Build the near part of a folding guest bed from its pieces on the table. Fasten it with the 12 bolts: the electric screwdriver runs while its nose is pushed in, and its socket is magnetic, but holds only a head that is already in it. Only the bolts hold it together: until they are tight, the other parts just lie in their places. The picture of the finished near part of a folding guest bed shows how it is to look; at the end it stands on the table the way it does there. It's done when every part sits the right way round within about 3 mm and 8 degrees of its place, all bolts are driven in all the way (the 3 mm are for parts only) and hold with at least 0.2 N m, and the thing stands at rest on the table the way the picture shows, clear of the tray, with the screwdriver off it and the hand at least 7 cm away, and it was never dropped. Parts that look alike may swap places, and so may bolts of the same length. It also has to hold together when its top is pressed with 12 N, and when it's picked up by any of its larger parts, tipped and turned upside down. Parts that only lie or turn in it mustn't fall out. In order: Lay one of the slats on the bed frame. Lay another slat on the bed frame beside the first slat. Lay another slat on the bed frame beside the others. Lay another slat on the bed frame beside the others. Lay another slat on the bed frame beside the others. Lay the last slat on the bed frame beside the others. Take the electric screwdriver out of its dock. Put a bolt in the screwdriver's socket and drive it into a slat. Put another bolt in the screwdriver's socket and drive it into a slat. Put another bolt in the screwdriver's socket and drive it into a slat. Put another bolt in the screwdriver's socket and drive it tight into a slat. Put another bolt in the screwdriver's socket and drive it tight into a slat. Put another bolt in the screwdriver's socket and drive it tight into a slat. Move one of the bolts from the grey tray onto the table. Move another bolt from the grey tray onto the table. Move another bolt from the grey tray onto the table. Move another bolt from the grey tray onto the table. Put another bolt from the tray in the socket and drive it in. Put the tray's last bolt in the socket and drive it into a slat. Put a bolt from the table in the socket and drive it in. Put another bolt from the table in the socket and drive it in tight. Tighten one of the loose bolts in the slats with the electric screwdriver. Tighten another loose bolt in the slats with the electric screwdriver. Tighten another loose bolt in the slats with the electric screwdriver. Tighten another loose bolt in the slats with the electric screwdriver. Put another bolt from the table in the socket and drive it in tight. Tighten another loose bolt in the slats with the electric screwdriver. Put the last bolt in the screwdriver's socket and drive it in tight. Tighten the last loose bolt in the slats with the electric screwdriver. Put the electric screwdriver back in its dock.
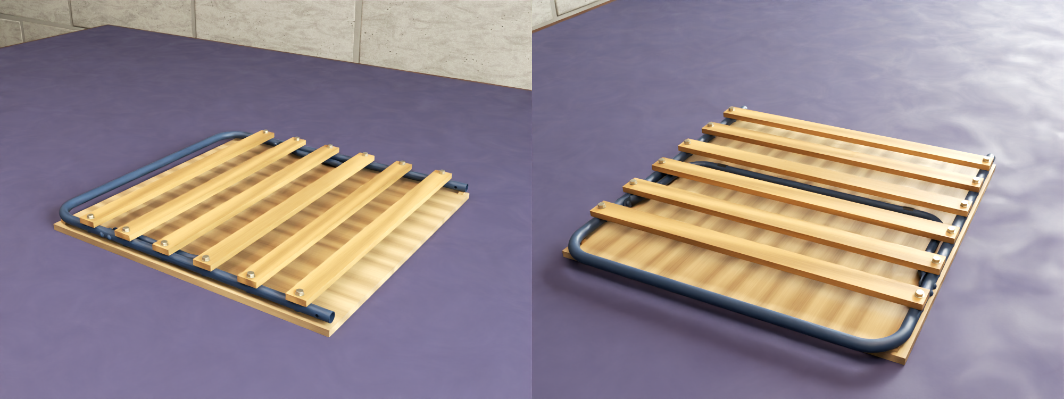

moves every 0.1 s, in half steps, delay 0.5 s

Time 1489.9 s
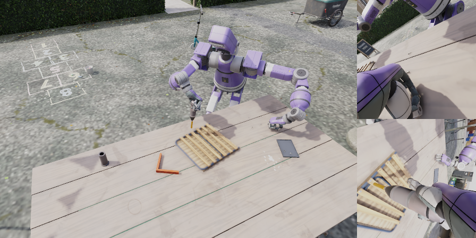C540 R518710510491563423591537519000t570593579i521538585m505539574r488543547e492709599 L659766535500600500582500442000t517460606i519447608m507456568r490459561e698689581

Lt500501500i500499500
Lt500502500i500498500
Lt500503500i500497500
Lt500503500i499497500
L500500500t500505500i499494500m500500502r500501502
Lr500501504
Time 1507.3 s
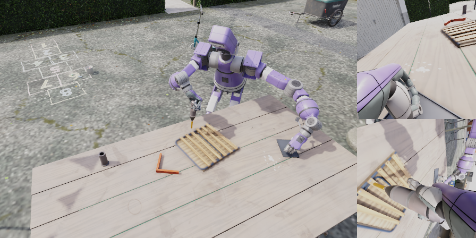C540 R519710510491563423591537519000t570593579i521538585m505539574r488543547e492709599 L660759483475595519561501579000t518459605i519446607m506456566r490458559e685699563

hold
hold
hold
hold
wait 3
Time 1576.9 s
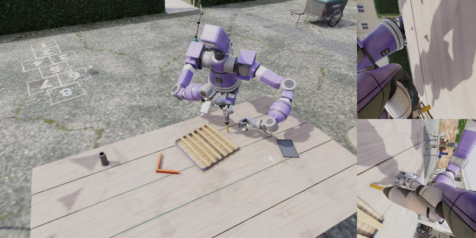C540 R574724516524558422593510536000t571593579i521537583m505538573r488543547e497724591 L592757527412547499501499400000t518459606i519446607m507457567r490459560e669697555

hold
hold
hold
hold
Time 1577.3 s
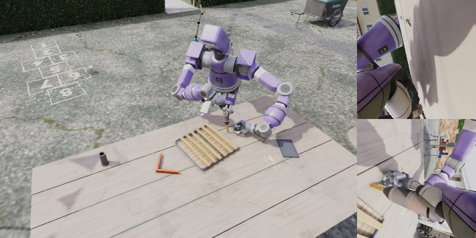C540 R574724516524558422593510536000t571593579i521537583m505538573r488543547e497724591 L586762528411545500500500400000t518459606i519446607m507457567r490459560e665700552

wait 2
L500500500
hold
L500502500
L500504500
hold
L498502501
L498502501
L500502500
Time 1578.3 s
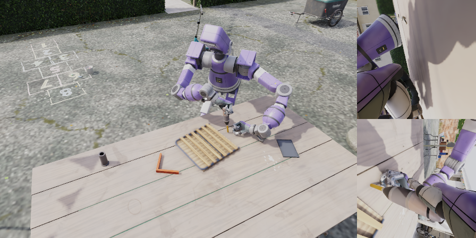C540 R574724516524558422593510536000t571593579i521537583m505538573r488543547e497724591 L586763527411546500500500400000t518459606i519446607m507457567r490459560e665701552

L500502500
L500504500
hold
L500500500
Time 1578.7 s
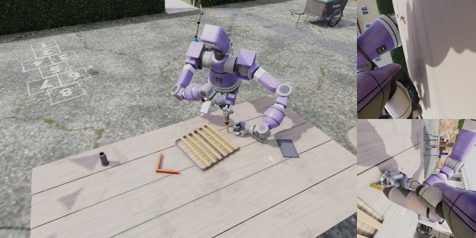C540 R574724516524558422593510536000t571593579i521537583m505538573r488543547e497724591 L586764527411546500500500400000t518459606i519446607m507457567r490459560e664701552

hold
hold
hold
hold
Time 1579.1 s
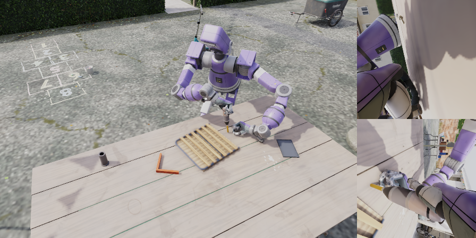C540 R574724516524558422593510536000t571593579i521537583m505538573r488543547e497724591 L586764527411545500500500400000t518459606i519446607m507457567r490459560e664701552

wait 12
Lt501499499
hold
hold
hold
hold
hold
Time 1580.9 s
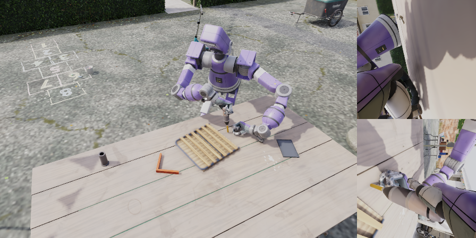C540 R574724516524558422593510536000t571593579i521537583m505538573r488543547e497724591 L586764527411546500500500400000t518459606i519446607m507457567r490459560e664701552

hold
R500500500
hold
R501502502
hold
R500502500
hold
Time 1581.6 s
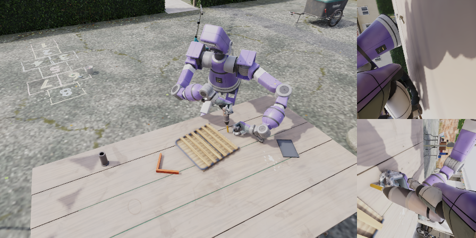C540 R574724516524558422593510536000t571593579i521537583m505538573r488543547e497724591 L586764527411546500500500400000t518459605i519446607m507457567r490459560e664701552

R498502501
R499502503
R501502502
hold
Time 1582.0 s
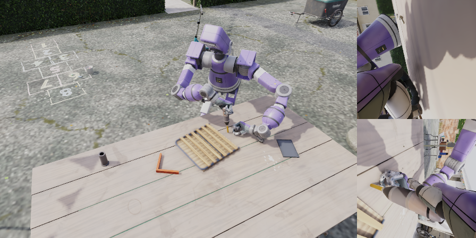C540 R574725516524558422593510536000t571593579i521537583m505538573r488543547e497725591 L586764527411546500500500400000t518459605i519446607m507457567r490459560e664701552

R500498500
Ri500498493
hold
hold
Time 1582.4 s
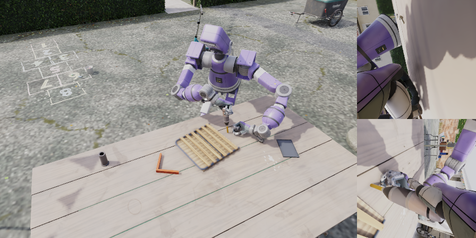C540 R574725516524558422593510536000t571593579i521536583m505538573r488543547e497725591 L586764527411546500500500400000t518459605i519446607m507457567r490459560e664701552

hold
hold
hold
hold
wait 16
